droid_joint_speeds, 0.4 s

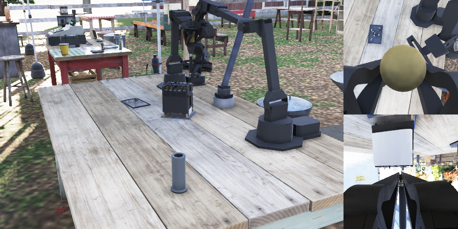R joints 99 4 130 -103 54 -49, 158 -44 161, 70 66 -27, -69 72 -3, 4. L joints 79 14 60 1 75 -2, 161 -43 312, 9 -50 -86, -99 -16 -1, 35. Camera 897 1484 525, -36 -88 -31, -92 39 -2

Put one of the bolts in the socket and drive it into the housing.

[0.00, 0.00, 0.00, 0.02, 0.00, -0.12, 1.00, 0.00, 0.00, 0.01, 0.01, -0.02, -0.04, 0.62]
